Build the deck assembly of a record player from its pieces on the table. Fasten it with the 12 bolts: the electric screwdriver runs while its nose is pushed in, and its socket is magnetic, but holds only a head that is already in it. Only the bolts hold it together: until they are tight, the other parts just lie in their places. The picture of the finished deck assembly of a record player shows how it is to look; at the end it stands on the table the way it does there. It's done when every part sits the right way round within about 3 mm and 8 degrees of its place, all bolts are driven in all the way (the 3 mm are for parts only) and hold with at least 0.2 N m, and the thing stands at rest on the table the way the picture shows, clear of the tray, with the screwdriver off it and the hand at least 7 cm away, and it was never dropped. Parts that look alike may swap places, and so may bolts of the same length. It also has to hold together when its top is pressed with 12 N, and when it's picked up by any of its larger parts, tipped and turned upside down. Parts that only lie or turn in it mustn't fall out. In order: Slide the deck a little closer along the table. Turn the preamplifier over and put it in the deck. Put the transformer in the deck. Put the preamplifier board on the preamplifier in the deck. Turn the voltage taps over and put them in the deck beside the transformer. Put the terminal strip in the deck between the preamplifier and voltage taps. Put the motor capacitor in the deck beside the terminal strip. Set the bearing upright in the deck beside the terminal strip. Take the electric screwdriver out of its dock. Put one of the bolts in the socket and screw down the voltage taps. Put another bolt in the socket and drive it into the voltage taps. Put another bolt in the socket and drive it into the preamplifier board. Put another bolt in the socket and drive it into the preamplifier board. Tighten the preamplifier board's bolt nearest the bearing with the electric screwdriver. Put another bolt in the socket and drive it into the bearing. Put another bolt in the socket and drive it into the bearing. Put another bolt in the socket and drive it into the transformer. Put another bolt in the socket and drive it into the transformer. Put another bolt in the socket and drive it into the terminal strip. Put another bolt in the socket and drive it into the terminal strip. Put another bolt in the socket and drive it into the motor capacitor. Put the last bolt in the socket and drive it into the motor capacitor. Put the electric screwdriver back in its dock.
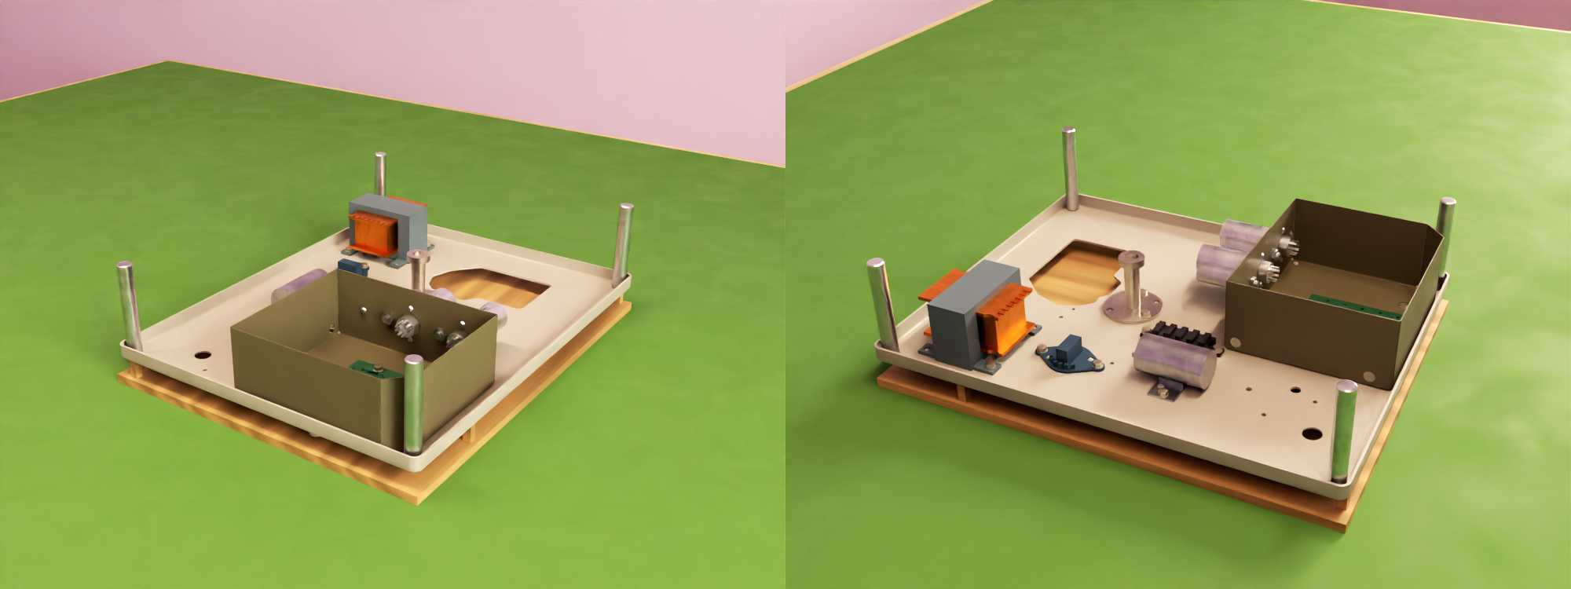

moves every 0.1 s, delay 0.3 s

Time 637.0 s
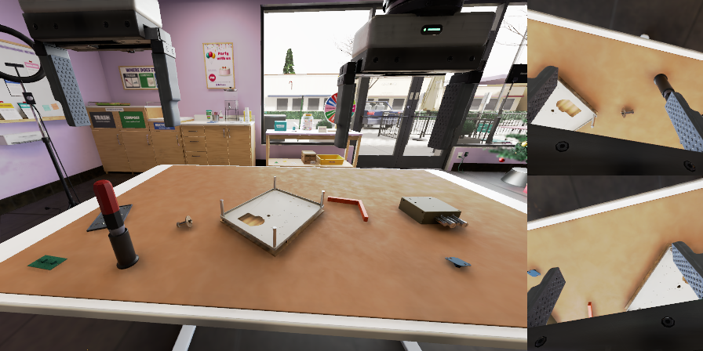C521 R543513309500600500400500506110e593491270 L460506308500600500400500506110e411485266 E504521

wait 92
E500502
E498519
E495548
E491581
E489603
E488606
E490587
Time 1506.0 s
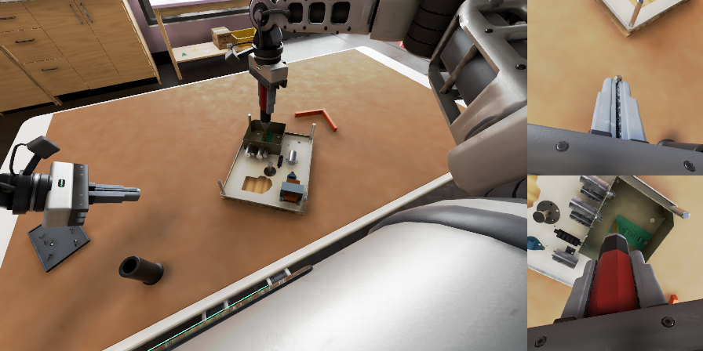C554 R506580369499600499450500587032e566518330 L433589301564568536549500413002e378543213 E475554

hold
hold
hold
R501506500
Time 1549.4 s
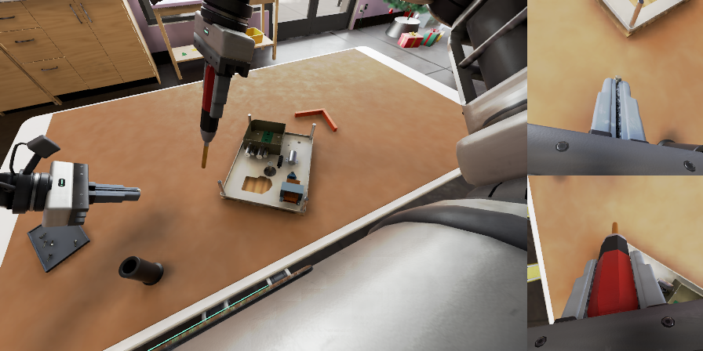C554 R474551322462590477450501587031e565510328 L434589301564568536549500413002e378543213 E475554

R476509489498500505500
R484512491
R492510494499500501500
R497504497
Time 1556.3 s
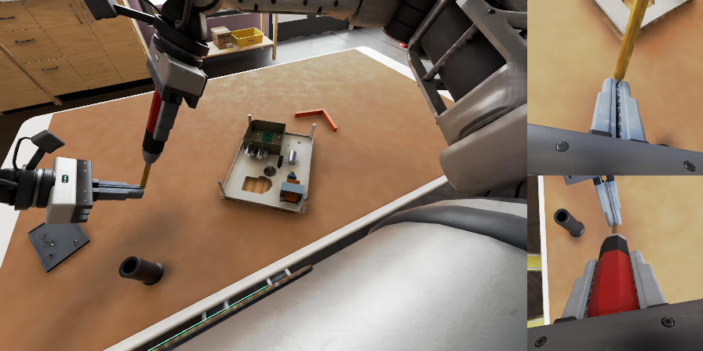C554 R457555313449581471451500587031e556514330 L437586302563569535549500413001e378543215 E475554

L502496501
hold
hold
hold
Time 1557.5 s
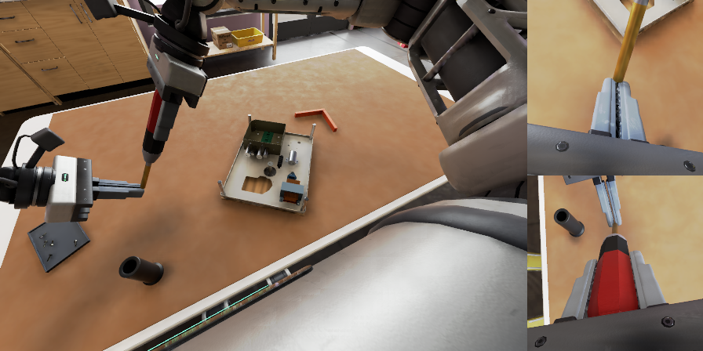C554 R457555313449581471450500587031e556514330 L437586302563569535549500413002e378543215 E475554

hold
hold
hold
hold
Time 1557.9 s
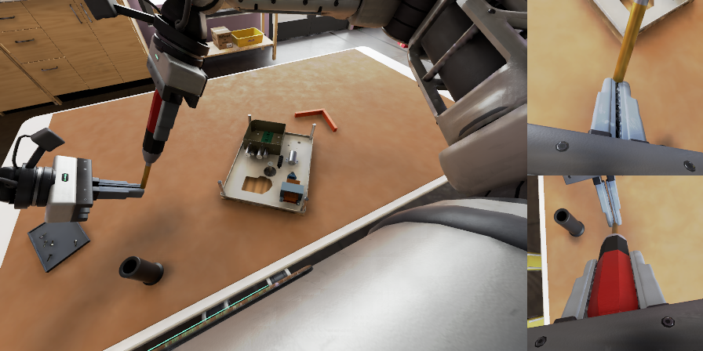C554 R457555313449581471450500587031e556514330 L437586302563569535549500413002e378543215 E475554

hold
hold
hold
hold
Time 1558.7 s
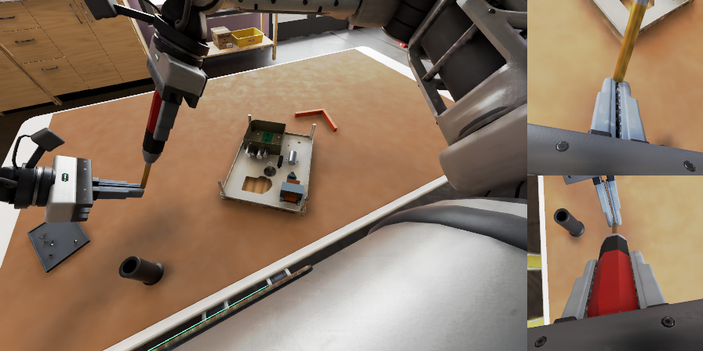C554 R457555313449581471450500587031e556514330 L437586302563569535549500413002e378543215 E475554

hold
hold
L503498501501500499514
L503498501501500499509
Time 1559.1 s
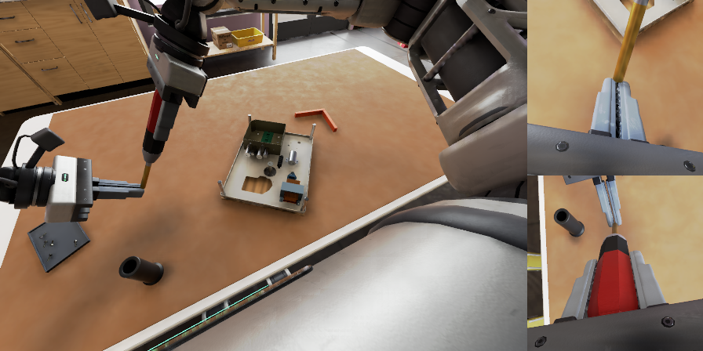C554 R457555313449581471450500587031e556514330 L437586302563569535549500413002e378543215 E475554

L503497501
hold
R502498501 L497498499499500499500
R506493504500500500500 L490494496497498499500
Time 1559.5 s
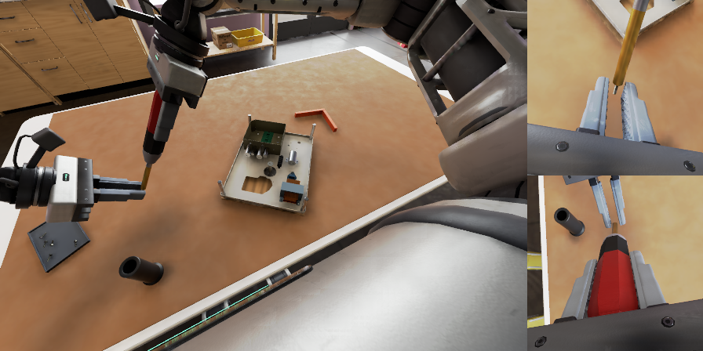C554 R456555313449581471451500587031e556514330 L438585302563569536549500413011e378543215 E475554

R514490509501500498500 L482492494492493498503
R526493515503500495500 L477498493481486496500
R537499521505500492500 L474507493471479494500
R547504526507500488500 L473511493466474492500
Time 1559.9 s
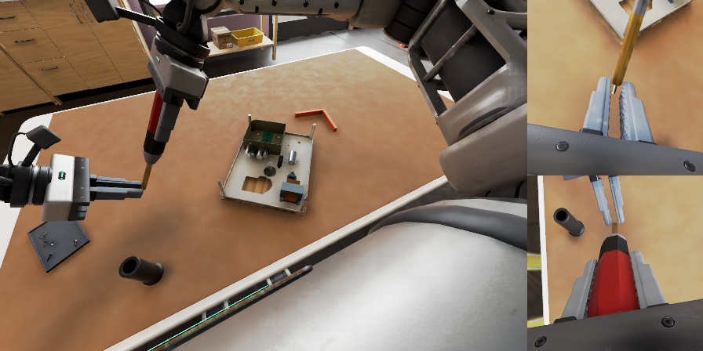C554 R459553315450582472451500587031e558514330 L434583301563570535553494415012e378541213 E475554

R553505527508500486500e526490492 L473511493465472492500
R553505527509500484500 L473510494465471494500e500494510
R551504528509500484500 L473509495465469496500
R551503528509500484500 L473509495466468499500
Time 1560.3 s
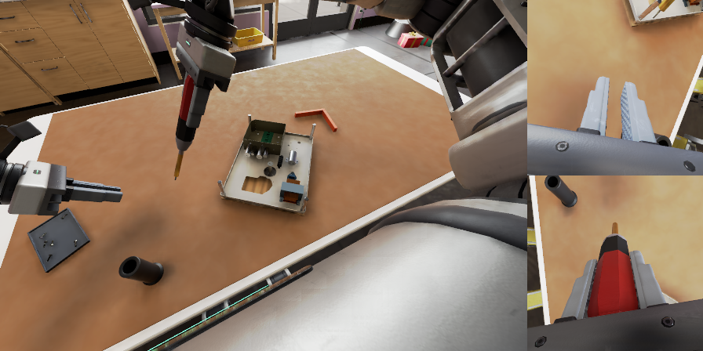C554 R478554324464591480451500587031e569510327 L422586298561576522575455451014e378539215 E475554

R550505526509500484500 L474511494469469501500
R543508522507500487500 L477509495474472502500
R535512517505500491500 L478509496477474503500
R528518513504500493500 L477509497477472505500
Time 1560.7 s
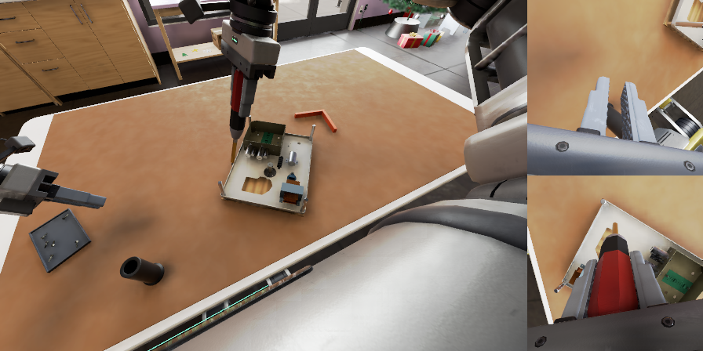C554 R497557335483598491451500587031e577508324 L413591296556582511582443506014e378538219 E475554

R521522510503500495500 L474510497476469506504
R513524506502500497500 L471511496476465507500
R506525502 L471512496477463509497
R501524499500500499500 L473510497480464510500
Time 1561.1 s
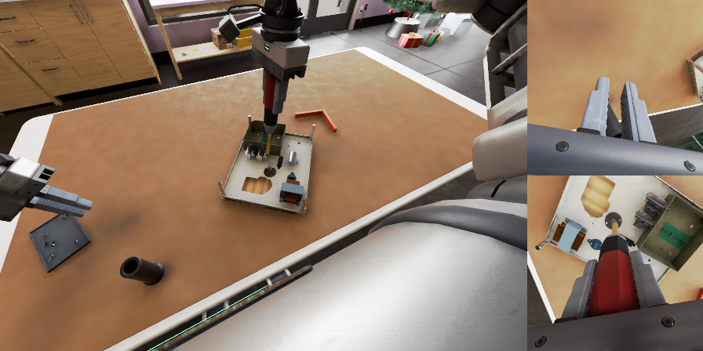C554 R511563341496600498451500587031e583511323 L402595295549587503571458557016e378537222 E475554

R500520499 L475509498483466510500
R500510499 L477508497486468509500
L477507497488468510500e499494502
Re500497499 L474509498488463511500
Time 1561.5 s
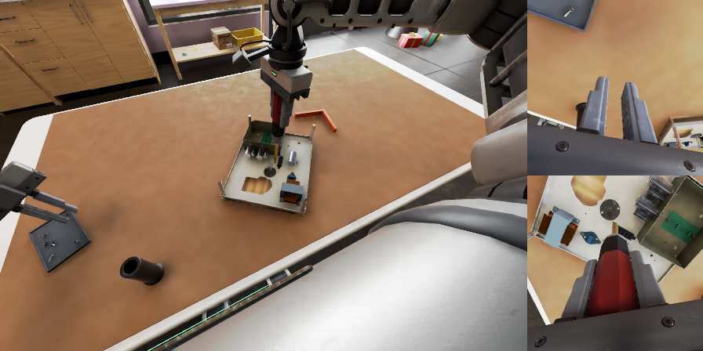C554 R513574342499600499451500587031e583515323 L391599293538593497533490594015e378536225 E475554

L470511499489458511500
L468512499491456511500
L468513497493455512500
R500499500 L470510497496455512500
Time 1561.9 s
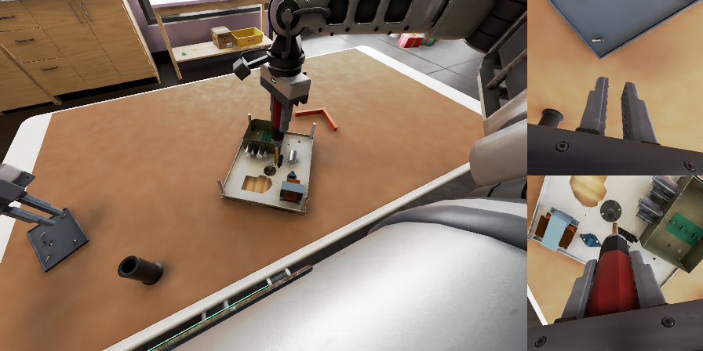C554 R513575342499600499451500587031e583514323 L380602293525597496482509598015e378533226 E475554

L471510496498456511500
L474513497499461510500
L478517499499469509500
L487521501499481506500
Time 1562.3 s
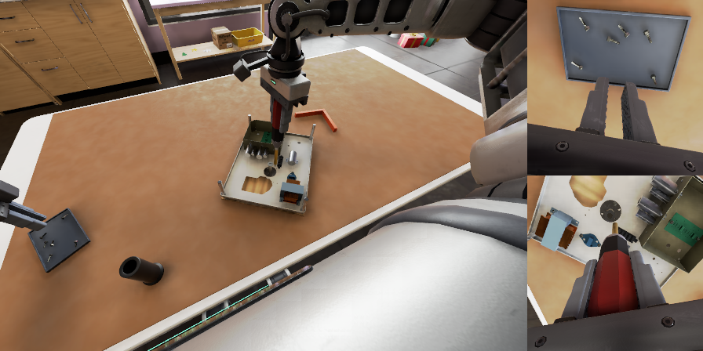C554 R513575342499600499451500587031e583515323 L365608292509600500419507558015e378534225 E475554

L495519501500491503500
L499511500500497501500
L500503500500499500500
hold
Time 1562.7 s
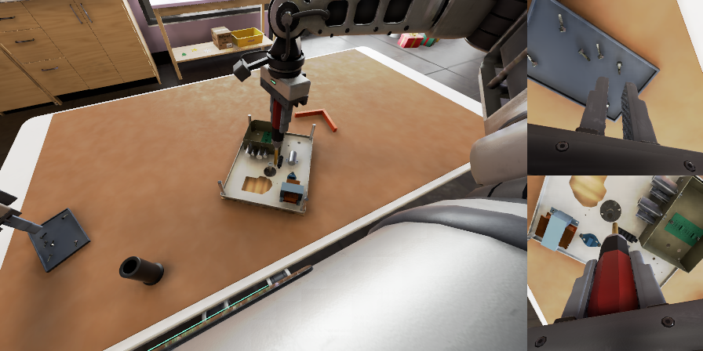C554 R513575342499600499451500587031e583515323 L359616292500600500405500530015e379536227 E475554

hold
hold
hold
hold
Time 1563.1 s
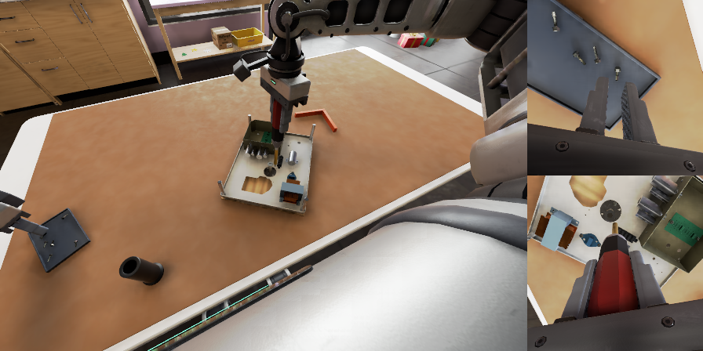C554 R513575342499600499451500587031e583515323 L359617292500600500404500529015e379537227 E475554

hold
hold
hold
hold
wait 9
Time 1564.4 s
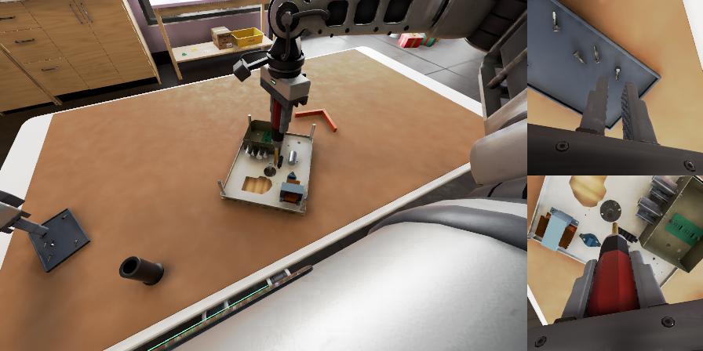C554 R513575342499600499451500587031e583515323 L359617292500600500404500529015e379537227 E475554

hold
hold
hold
hold
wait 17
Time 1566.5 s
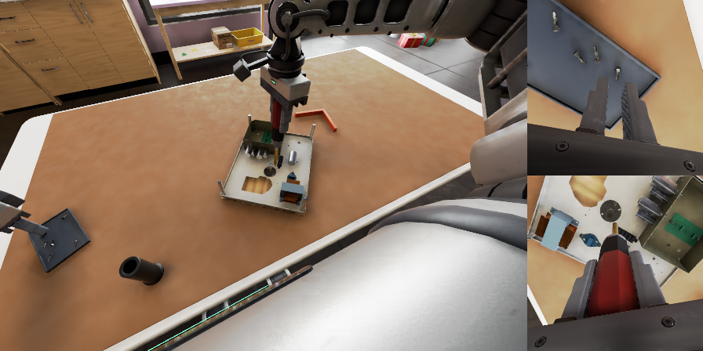C554 R513575342499600499451500587031e583515323 L359617292500600500404500529015e379537227 E475554

hold
hold
hold
hold
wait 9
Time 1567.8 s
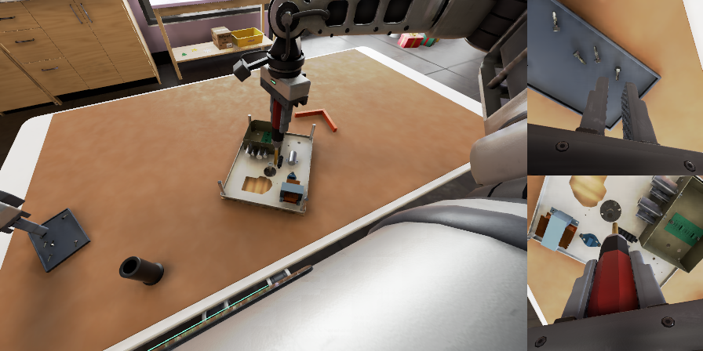C554 R513575342499600499451500587031e583515323 L359617292500600500404500529015e379537227 E475554

hold
hold
hold
hold
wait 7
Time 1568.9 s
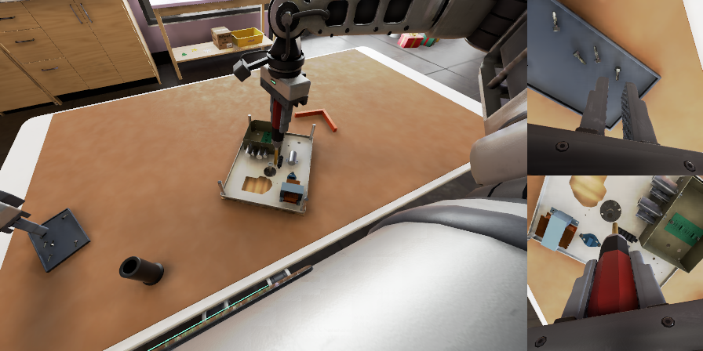C554 R513575342499600499451500587031e583515323 L359617292500600500404500529015e379537227 E475554

hold
hold
hold
hold
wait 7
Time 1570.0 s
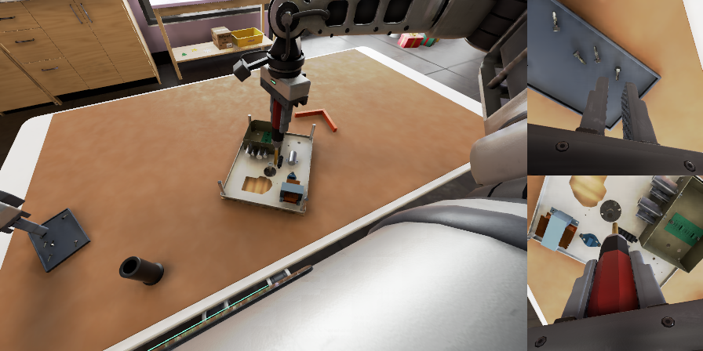C554 R513575342499600499451500587031e583515323 L359617292500600500404500529015e379537227 E475554

hold
hold
hold
hold
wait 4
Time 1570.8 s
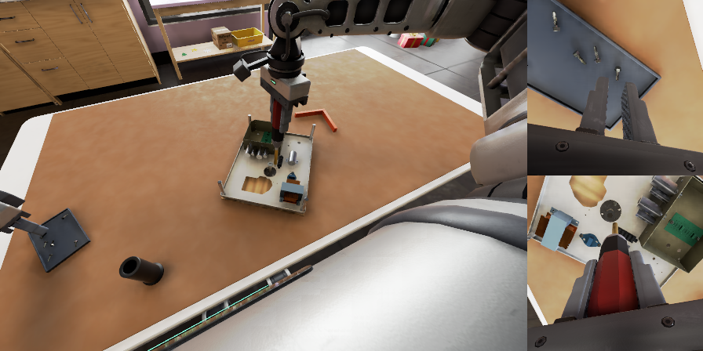C554 R513575342499600499451500587031e583515323 L359617292500600500404500529015e379537227 E475554

hold
hold
hold
hold
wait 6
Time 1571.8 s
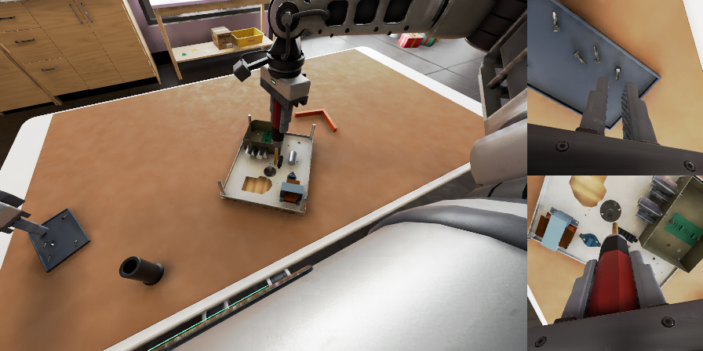C554 R513575342499600499451500587031e583515323 L359617292500600500404500529015e379537227 E475554

hold
hold
hold
hold
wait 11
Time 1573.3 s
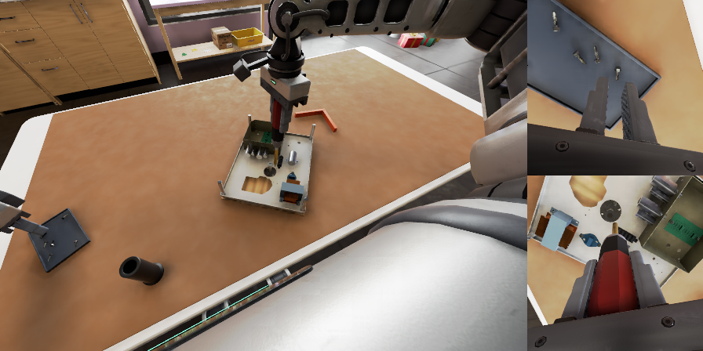C554 R513575342499600499451500587031e583515323 L359617292500600500404500529015e379537227 E475554

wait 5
R499499500 L500501500500498500496
R498501499 L499505500500492500500
R497503498 L499509500500489500500
R497504498 L500509500500490500500
R497503499 L500507500500494500500
L500506499500497500500
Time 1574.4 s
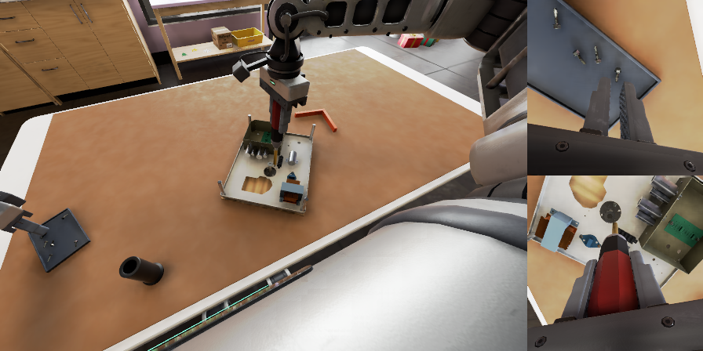C554 R513576342499600499451500587031e583515324 L359619292500600500402500519011e379538228 E475554

R500501500 L500505499500499500503
R500502500
R500503499 L500501500500500500488
R500503500
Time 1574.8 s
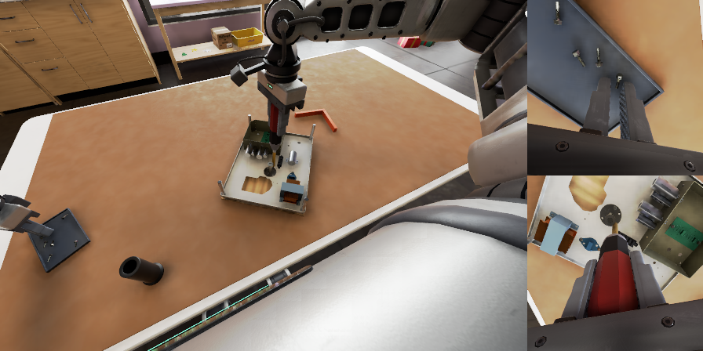C554 R512578342499600499451500587031e582515324 L359622292500600500401500514014e380539228 E475554

R500503500
hold
hold
hold
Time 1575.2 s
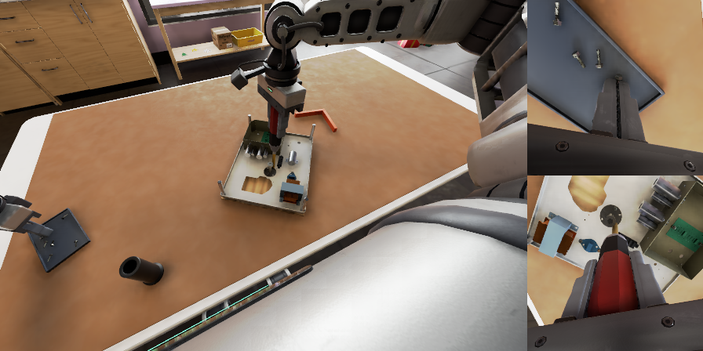C554 R512579342499600499451500587031e582516324 L359622292500600500401500514001e380539228 E475554

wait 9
R500500500 L500497500500501500500
R501504499 L501489500501503499500
R501506499 L504483502501508498500
R500508499 L511483502501519495500
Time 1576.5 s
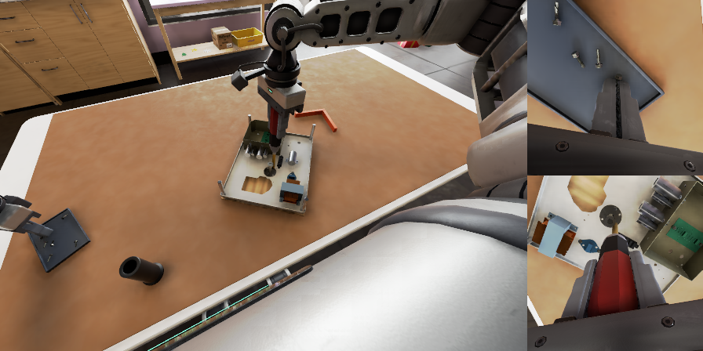C554 R512580342499600499451500587031e582516324 L359621291500600500401500515002e380539228 E475554

R500507500 L519486503501530493500
R500506500 L525489503502539491500
R500506499 L529490503502543489500
L530491503504545489500
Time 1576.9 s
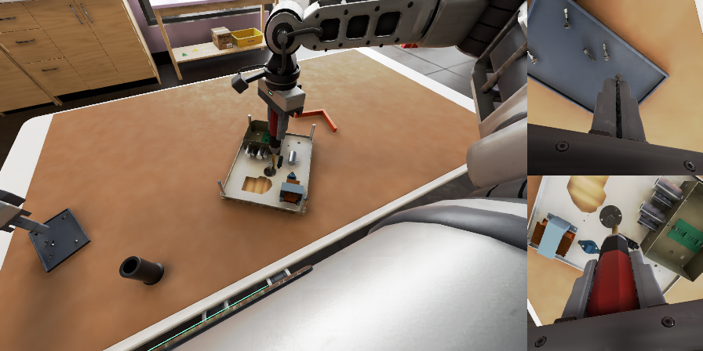C554 R512581342499600500451500587031e582517325 L363615292506600501409505540002e379537226 E475554

L530491503506545489500
L529490502509545489500
R500506500 L528490503511543490500
L526491503512538491500
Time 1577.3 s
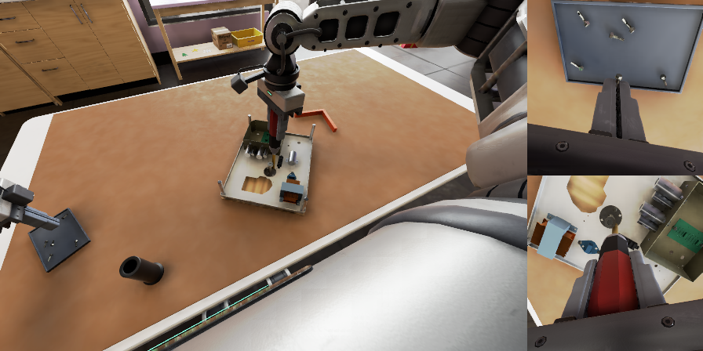C554 R512581342499600500451500587031e582517325 L376610293521598497453512587002e379537227 E475554

L524493502512534491500
L522493503513532491500
L523492504515532492500e499499498
L526491505518535492500
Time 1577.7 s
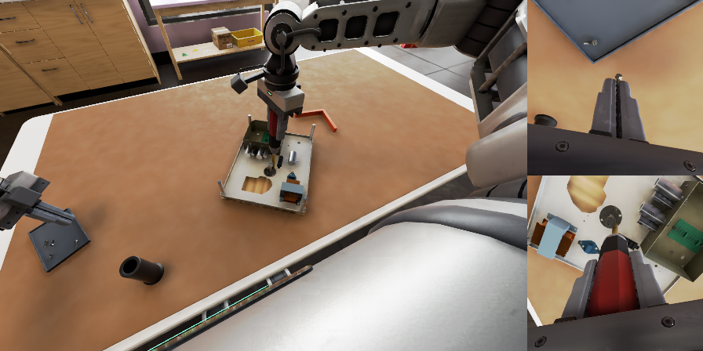C554 R512581342499600499451500587031e581517325 L387606294533594498510499600002e379538226 E475554

R501506499 L528490505522538492500
L529490504524538493500
R501507499 L527490504525536494500
L523492504522530495500
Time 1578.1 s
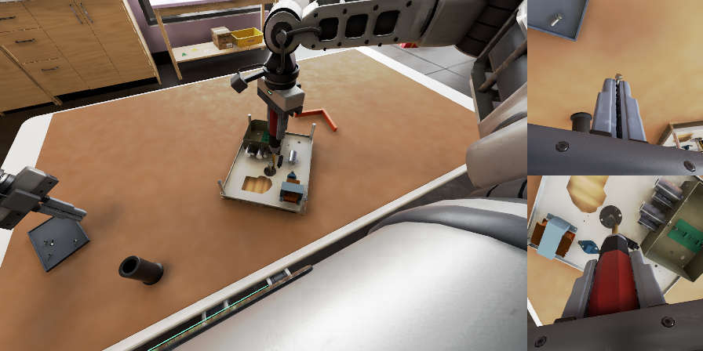C554 R512580342499600500451500587031e582517325 L398602296544590502555471578002e378538224 E475554

L519493504521526497500
L521491505524527498500
R501507500 L524490506528530499500
L526490506530532501500
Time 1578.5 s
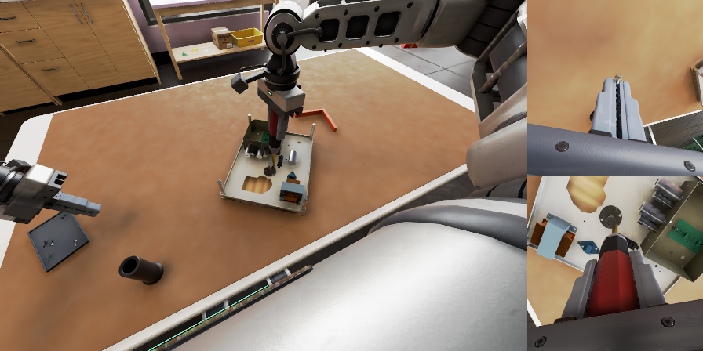C554 R512581342499600500451500587031e582517325 L408599297553584509579447532002e378540221 E475554

L527491506532532503500
L526491506534531505500
L525490506535530506500
L525489505535529507500e500501491
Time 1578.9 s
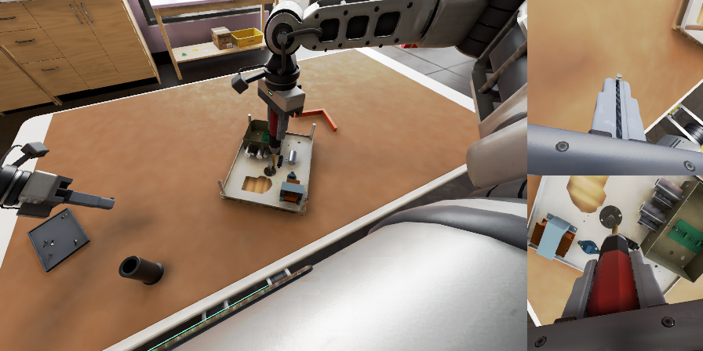C554 R512581342499600500451500587031e582517325 L419594299559579519580448470002e378542218 E475554

R500507500 L525490505533526507500
R500507499 L521492504527520506500
L514494503519514504500
R500508499 L507497502509508502500
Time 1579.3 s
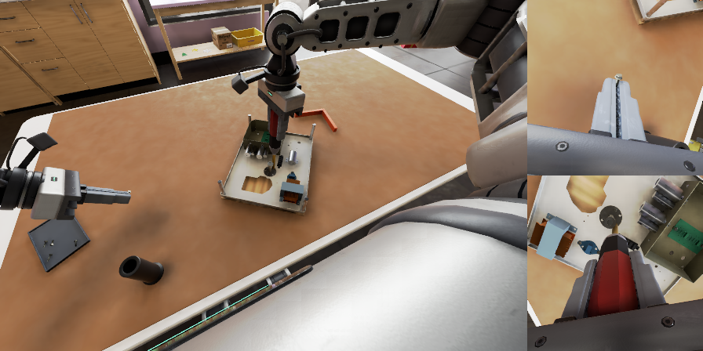C554 R512581342499600500451500587031e582517325 L431590301562571533557488419002e378543214 E475554

R500508500
hold
hold
hold
